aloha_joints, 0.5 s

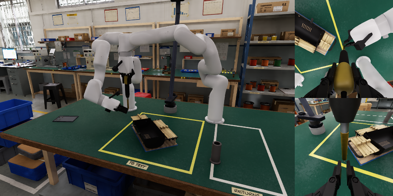R joints -6 9 -15 151 47 80 -165, 287 -245 85, -29 86 -42, 95 32 -1, 12. L joints 43 26 35 77 -15 82 -119, 279 -217 293, 1 -1 -100, -28 -96 0, 35. Camera 1280 342 530, -88 -37 -30, -38 92 -2
[0.750, 0.452, 0.604, 1.336, -0.259, 1.423, -2.080, 0.39, -0.109, 0.160, -0.261, 2.628, 0.812, 1.403, -2.884, 0.13]

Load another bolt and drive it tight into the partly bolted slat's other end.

[0.658, 0.358, 0.545, 1.412, -0.186, 1.416, -1.884, 0.00, -0.214, 0.274, -0.338, 2.425, 0.677, 1.531, -2.906, 0.10]
